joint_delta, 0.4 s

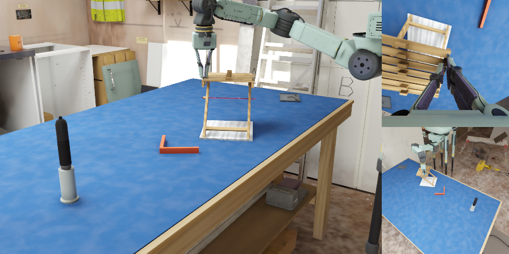R joints 11 109 -83 75 -75 102 -65, 743 270 226, 3 -2 -100, 75 66 1, 5. Torso joints 611. Base. Camera -122 1554 529, 56 -77 -32, -81 -58 -1

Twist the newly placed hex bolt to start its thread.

R497520468494535491894495 B500500500
